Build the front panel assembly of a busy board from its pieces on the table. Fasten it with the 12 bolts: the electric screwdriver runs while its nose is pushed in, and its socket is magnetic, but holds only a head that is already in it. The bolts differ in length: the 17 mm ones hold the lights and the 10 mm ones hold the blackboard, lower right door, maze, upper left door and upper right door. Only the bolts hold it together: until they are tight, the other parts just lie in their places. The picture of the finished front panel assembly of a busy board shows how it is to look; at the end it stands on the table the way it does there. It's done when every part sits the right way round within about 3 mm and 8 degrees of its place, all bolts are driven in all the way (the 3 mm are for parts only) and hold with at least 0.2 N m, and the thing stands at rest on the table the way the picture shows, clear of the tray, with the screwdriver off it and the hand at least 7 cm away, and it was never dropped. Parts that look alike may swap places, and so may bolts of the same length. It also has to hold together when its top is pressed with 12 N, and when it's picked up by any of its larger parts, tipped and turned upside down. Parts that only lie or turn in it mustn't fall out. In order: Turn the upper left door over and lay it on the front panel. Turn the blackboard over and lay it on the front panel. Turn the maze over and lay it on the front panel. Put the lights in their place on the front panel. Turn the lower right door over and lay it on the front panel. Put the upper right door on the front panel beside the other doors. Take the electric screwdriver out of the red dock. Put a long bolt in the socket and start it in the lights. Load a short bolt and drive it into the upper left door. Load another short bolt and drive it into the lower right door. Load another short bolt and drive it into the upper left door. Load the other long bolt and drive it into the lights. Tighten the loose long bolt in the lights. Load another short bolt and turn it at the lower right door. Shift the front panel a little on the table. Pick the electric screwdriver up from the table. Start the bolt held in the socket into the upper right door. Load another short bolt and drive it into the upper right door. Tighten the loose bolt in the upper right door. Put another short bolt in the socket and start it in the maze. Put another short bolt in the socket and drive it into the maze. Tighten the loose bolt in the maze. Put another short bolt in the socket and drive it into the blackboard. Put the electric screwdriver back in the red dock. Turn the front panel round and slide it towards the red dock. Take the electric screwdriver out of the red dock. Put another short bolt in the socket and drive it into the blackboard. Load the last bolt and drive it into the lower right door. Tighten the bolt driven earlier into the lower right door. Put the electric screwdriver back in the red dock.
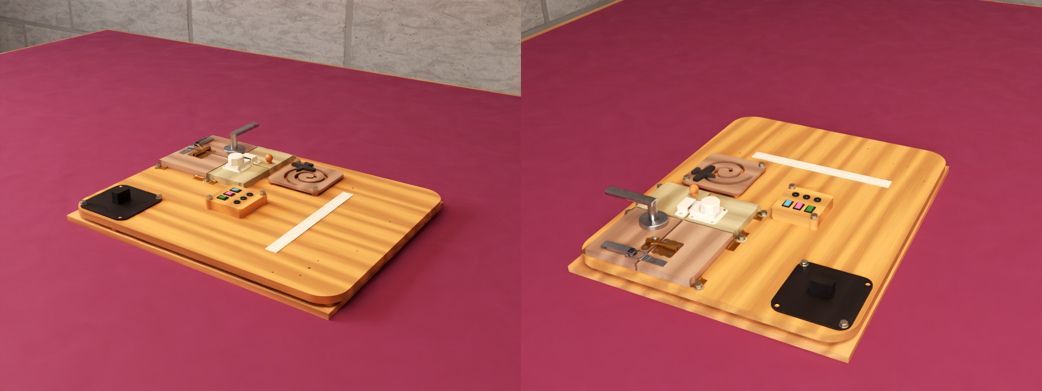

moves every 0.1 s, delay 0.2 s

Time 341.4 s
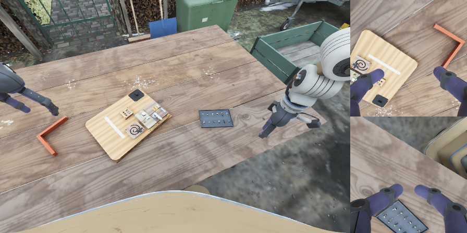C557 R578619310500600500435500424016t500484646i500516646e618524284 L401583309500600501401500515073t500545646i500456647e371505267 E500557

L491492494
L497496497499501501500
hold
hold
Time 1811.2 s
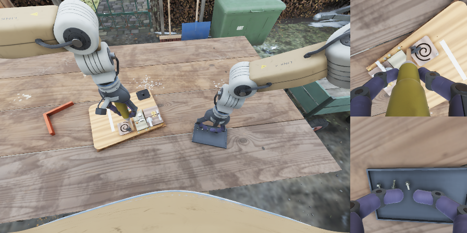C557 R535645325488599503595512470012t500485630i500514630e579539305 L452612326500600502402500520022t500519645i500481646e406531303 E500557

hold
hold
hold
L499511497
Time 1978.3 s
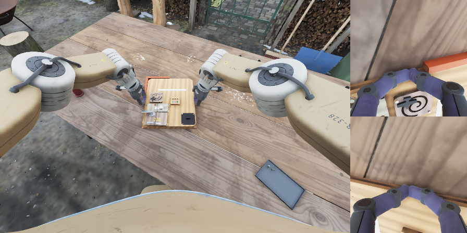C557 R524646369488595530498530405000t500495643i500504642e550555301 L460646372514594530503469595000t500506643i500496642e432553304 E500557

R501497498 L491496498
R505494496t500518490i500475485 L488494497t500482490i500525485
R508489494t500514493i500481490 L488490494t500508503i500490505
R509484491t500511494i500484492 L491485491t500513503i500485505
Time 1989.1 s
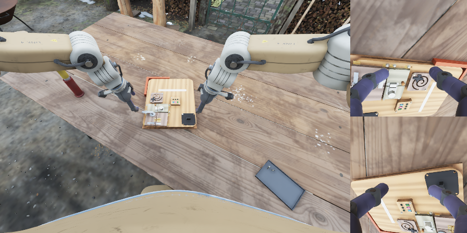C557 R525627349490594532462526411060t500462646i500538647e577539304 L454627352512594531466475591060t500539646i500463647e405537302 E500557

R491501478498525506500t500492500i500509500 L504502477497474494500t500508500i500491500
R491502478498526506500t500492500i500509500 L504501477498474494500t500508500i500492500
R491502479499526506500t500491500i500509500e488504500 L505501477498474494500t500508500i500491500
R491501478499526506500t500492499i500508499e485497501 L505501477499474494500t500507500i500492500
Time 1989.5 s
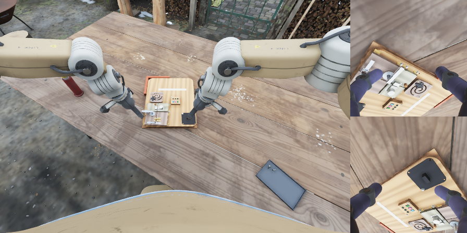C557 R522627341493595531433519428076t500453646i500546647e574542304 L456627343509595531436482574076t500547646i500455647e405538302 E500557

R491501478499526507500t500492499i500509499e483492501 L505500476499474494500t500508500i500491500
R491502478499525507500t500494500e483492500 L504501477499474494500e509502502
R491500479500525506500t500491500i500509500e481491500 L505500478499474494500t500510500i500491500e513494504
R492501479500526506500t500495500i500505500e479491499 L504501477500474494500t500506500e516491505
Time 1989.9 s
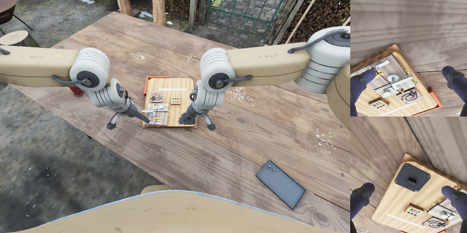C557 R517628331497595532407509464099t500442646i500557647e568542305 L457628332504595532409491540098t500558646i500443647e406542302 E500557

R492502479500525507500t500493500i500509500e478491499 L504502477500474494500t500509500i500490500e518489505
R491502481500523507500i500505500e479493498 L505503480500476494500t500505500i500494500e519491505
R492507485500519505500t500494500i500507500 L505506484500481495500t500507500i500493500
R492511491500513503500t500495500i500505500e484506497 L506510491501486497500
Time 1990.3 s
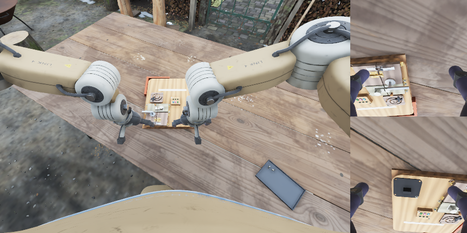C557 R514630323500594534400500500117t500433646i500566647e560538304 L459630323501594533400500502118t500568646i500433647e412539304 E500557

R492515498500507502500 L507516497500492498500
R493518502500503501500 L507518501500497499500
R494518503 L507518503
R496515503 L506515503
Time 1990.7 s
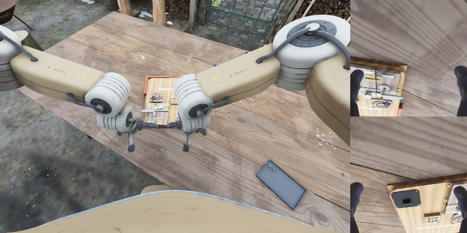C557 R510634319502594534402495521126t500426646i500574646e553539303 L461634319498594533402505481126t500575646i500426647e418541305 E500557

R497511502 L504511502
R498507501 L503507501
R499504500 L502504500
R500501500 L501501500
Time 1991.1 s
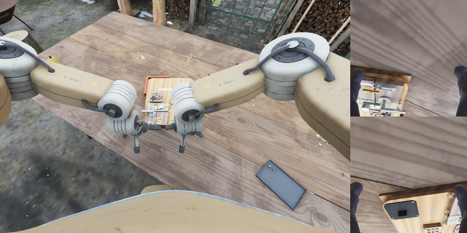C557 R508641321502594533402495521126t500426646i500574646e550545302 L463641321498594533402505480126t500575646i500426647e420546305 E500557

hold
R501499499 L501499499
hold
hold
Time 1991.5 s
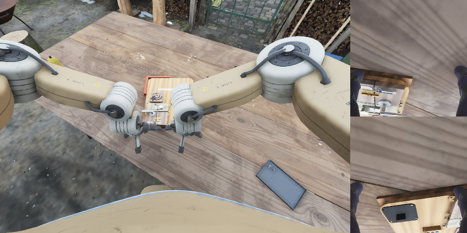C557 R507642321502594533402495521126t500426646i500574646e550546302 L464643321499594533402506480126t500575646i500426647e421548305 E500557

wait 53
R500499500 L501498500
R499499502 L501498501
R499499502 L500499502
R500499501 L500499503
R500499501 L500499503
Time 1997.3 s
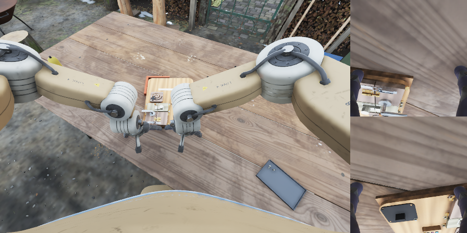C557 R507643322502594533402495521126t500426646i500574646e549546302 L464642322499594533402506480126t500575646i500426647e421548305 E500557

R499499502 L500499502
R499499502 L500499502
R499499501 L500499502
R500499500
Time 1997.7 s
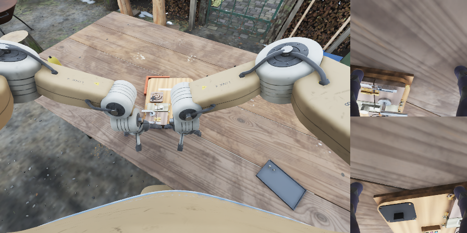C557 R507643323502594533402495521126t500426646i500574646e549546302 L464643323499594533402506480126t500575646i500426647e420548305 E500557

hold
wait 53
R500499500
R500499501 L501498500
L500498501
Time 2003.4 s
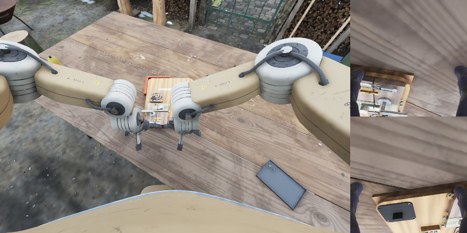C557 R506643324502594533402495521126t500426646i500574646e549546302 L464643324499594533402506480126t500575646i500426647e420548305 E500557

R501498501 L500498502
R501498501
hold
hold
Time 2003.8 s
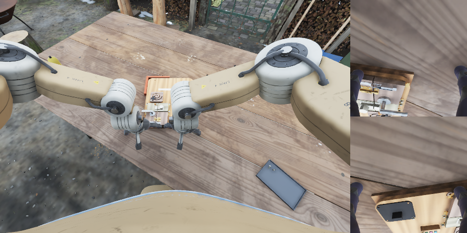C557 R506643325502594533402495521126t500426646i500574646e549546302 L464643325499594533402506480126t500575646i500426647e420547305 E500557

L501499500
Li500500499
hold
hold
hold
Ri500499500
Li500499500
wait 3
Ri500500501
hold
hold
Li500499500
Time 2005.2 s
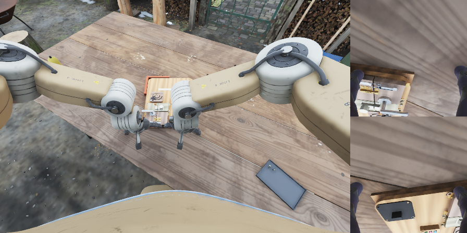C557 R506643325502594533402495521126t500426646i500574646e549546302 L464643325499594533402506481126t500575646i500426646e420547305 E500557

hold
hold
hold
hold
Ri500500499
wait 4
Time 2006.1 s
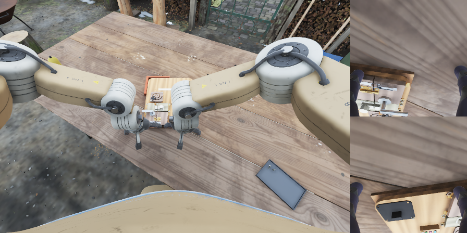C557 R506643325502594533402495521126t500426646i500574646e549546302 L464643325499594533402506481126t500575646i500426647e420547305 E500557

hold
hold
Li500498499
hold
hold
Ri500499501
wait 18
Ri500500499
hold
hold
hold
Ri500500501
hold
R500499500 L501498501
R500499502
L500499502
R501499502 L500499502
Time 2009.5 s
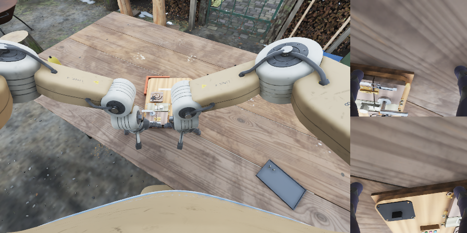C557 R506643325502594533402494521126t500426646i500574647e549546302 L464643325499594533402506481126t500575646i500426647e420547305 E500557

hold
hold
hold
hold
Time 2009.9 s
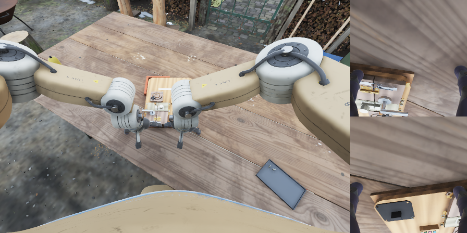C557 R506643326501594533402494520126t500426646i500573647e549546302 L464643326499594533402506481126t500575646i500426646e420547305 E500557

Ri500501499
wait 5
Ri500501500 Li500499500
hold
hold
Ri500502500
hold
hold
Ri500502499
hold
Li500498499
hold
hold
hold
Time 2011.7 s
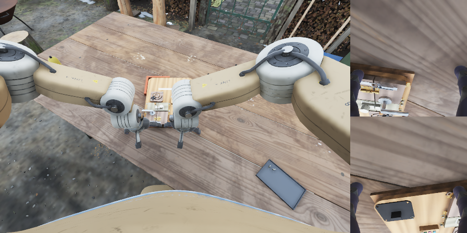C557 R506643326501594533402494520126t500426646i500574647e549546302 L464643326499594533402506482126t500575646i500426647e419547305 E500557

Ri500502498
hold
hold
hold
hold
Ri500502500
Li500499499
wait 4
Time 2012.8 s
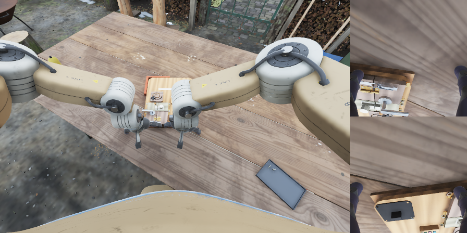C557 R506643326501594533402494520126t500426646i500574646e549546302 L464643326499594533402506482126t500575646i500426646e419547305 E500557

hold
hold
hold
Li500499500
Ri500502500
hold
hold
hold
hold
hold
Ri500503498
hold
hold
hold
hold
Li500499500
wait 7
R501499502 L500499502
R501499503 L500499503
R501499504 L500499504i500498500
R501499505 L500499505
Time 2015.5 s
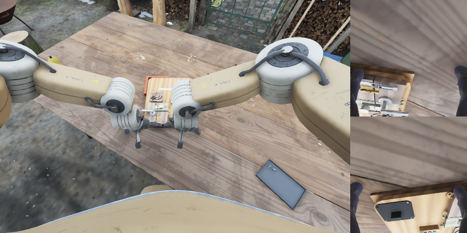C557 R506643326501594533402495520126t500426646i500574646e549546302 L464643326500594533402506482126t500575646i500426647e419547305 E500557

Ri500502499
Li500498499
hold
Li500498498
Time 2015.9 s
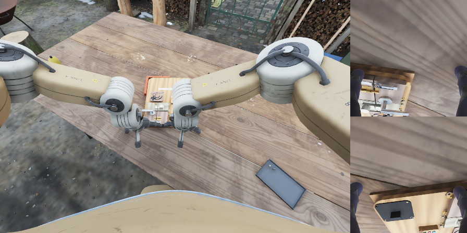C557 R506643327501594533402494519126t500426646i500574647e550546303 L464643327500594533402506483126t500575646i500426648e419547306 E500557

hold
Ri500503500
hold
hold
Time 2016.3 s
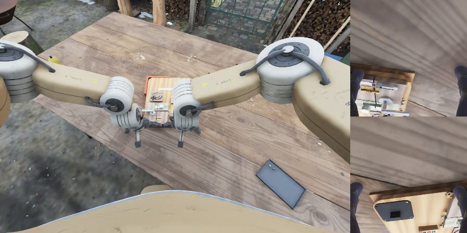C557 R506643327501594533402494519126t500426646i500574646e550546303 L464643327500594533402506483126t500575646i500426647e419547306 E500557

Ri500503499
hold
Li500498499
hold
Ri500504498
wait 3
Ri500504497 Li500498500
hold
hold
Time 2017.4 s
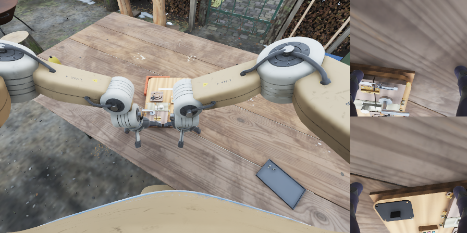C557 R506643327501594533402494518126t500426646i500574647e550546303 L464643327500594533402506483126t500575646i500426646e419547306 E500557

hold
Ri500504499
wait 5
Li500497499
hold
Ri500503499
hold
hold
Ri500504499
hold
hold
hold
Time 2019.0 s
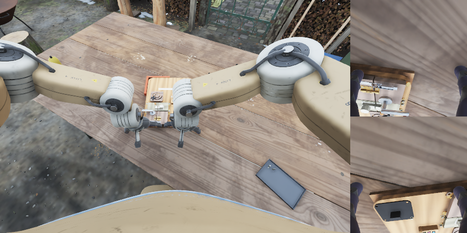C557 R506643327501594533402494519126t500426646i500574647e550546303 L464643327500594533402506483126t500575646i500426647e419547306 E500557

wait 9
Ri500504498
hold
Li500497498
hold
hold
hold
hold
hold
hold
hold
Li500498500
hold
R501499505 L500499505
R501499506 L500499506
R501499507 L500499507
R501499508
Ri500505498
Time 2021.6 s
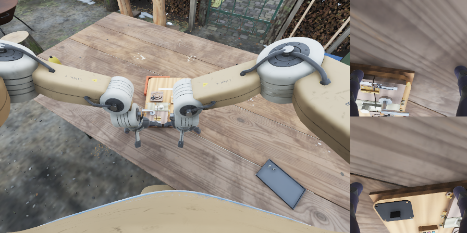C557 R506643327501594533402494518126t500426646i500574647e550546303 L464643327500594533402506483126t500575646i500426647e419547306 E500557

hold
hold
hold
hold
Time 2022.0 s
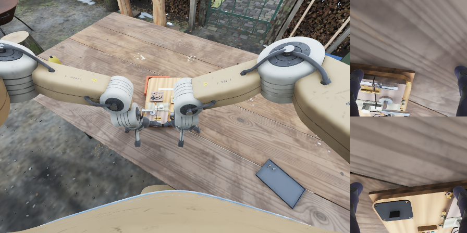C557 R506643327500595533402494517126t500426646i500573647e550546303 L464643327500594533401506484126t500575646i500426647e419547306 E500557

Ri500506498
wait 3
R501499507
hold
hold
Li500497498
Ri500507497
hold
hold
Li500497499
hold
Ri500507496
hold
hold
Li500497500
hold
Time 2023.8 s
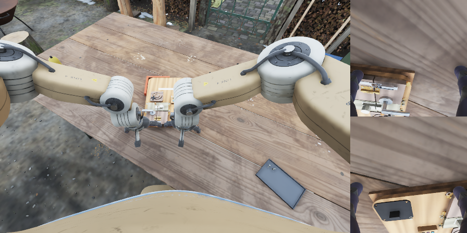C557 R506643327500595533402494517126t500426646i500573646e550546303 L464643327500595533401506484126t500575646i500426646e419547306 E500557

hold
hold
Ri500507498
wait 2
Li500497498
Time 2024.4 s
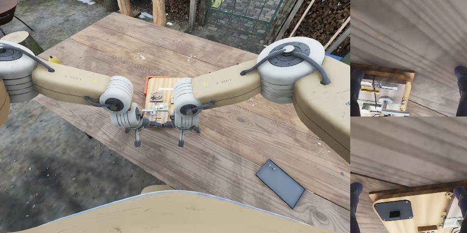C557 R506643327501595533402495517126t500426646i500574646e550546303 L464643327500594533401506484126t500575646i500426647e418547306 E500557

Ri500508497
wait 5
Ri500508496
hold
hold
Ri500508496
hold
hold
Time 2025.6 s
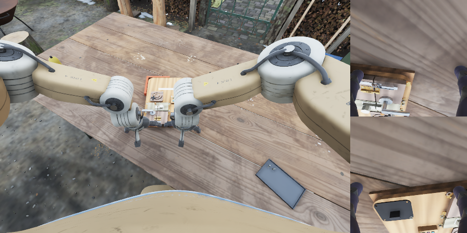C557 R506643327500595533402494517126t500426646i500574647e550546303 L464643327500595533401506484126t500575646i500426646e419547306 E500557

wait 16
L499499508
R501499509 L499499509
hold
R502498510 L500499510i500498500e506497501
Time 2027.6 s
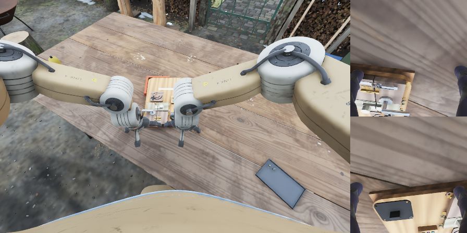C557 R506643327500595533402495517126t500426646i500574646e550546303 L463643328500595533401506484126t500575646i500426646e418547306 E500557

hold
R501498510 L500499510
hold
Li500497499
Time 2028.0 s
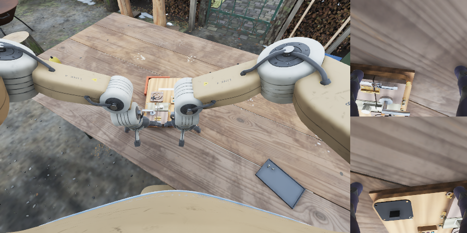C557 R506643328501595532401495516126t500426646i500574646e550546304 L464643328501595532401506486126t500575646i500426647e419547307 E500557

hold
Ri500508497
hold
Li500497498
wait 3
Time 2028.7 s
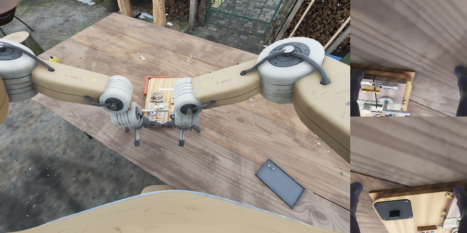C557 R506643328501595532401495516126t500426646i500574647e550546304 L464643328501595532401506486126t500575646i500426647e419547307 E500557

hold
hold
hold
Li500497499
hold
Ri500508496
hold
hold
Ri500509496
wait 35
R501499510
R501499511 L499499511
R501499512 L499499512
R502499513 Li500497500
L499499513
R501499513
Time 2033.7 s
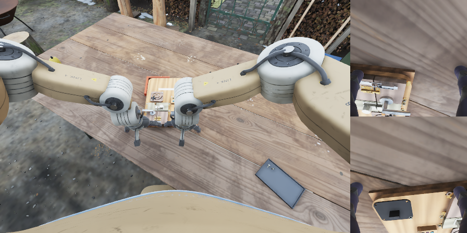C557 R506643328500595532401495516126t500426646i500574647e550546304 L463643329501595532401506486126t500575646i500426646e418547307 E500557

R501499513i500508497
Li500496498
hold
hold
